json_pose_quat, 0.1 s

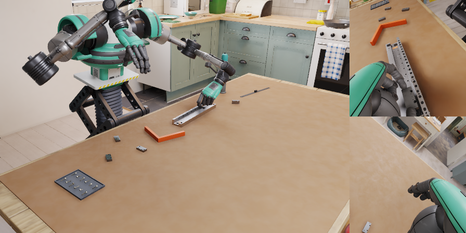R 446 -221 337, 0 0 -100, 100 0 0, 96, tips 15 -12 123, 21 106 124, 4 106 125, -13 107 122, -28 104 102. L 409 249 35, -33 -3 -94, -10 99 1, 22, tips 16 -21 107, 17 -71 108, 6 -45 63, -10 -43 56, -22 -42 51. Base. Camera 1317 -1007 658, -60 69 -41, 75 66 1
{"right": {"position": [0.446, -0.221, 0.337], "rotation": [0.002, 0.708, 0.706, 0.000], "gripper": 0.096, "thumb": [0.015, -0.012, 0.123], "index": [0.021, 0.106, 0.124], "middle": [0.004, 0.106, 0.125], "ring": [-0.013, 0.107, 0.122], "little": [-0.028, 0.104, 0.102]}, "left": {"position": [0.409, 0.249, 0.035], "rotation": [0.168, 0.052, -0.984, 0.004], "gripper": 0.022, "thumb": [0.016, -0.021, 0.107], "index": [0.017, -0.071, 0.108], "middle": [0.006, -0.045, 0.063], "ring": [-0.010, -0.043, 0.056], "little": [-0.022, -0.042, 0.051]}, "base": [0.000, 0.000, 0.000]}

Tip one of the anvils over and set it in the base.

{"left": {"position": [0.410, 0.246, 0.029], "rotation": [0.169, 0.050, -0.984, -0.012], "gripper": 0.006, "thumb": [0.016, -0.031, 0.104], "index": [0.019, -0.060, 0.104]}}
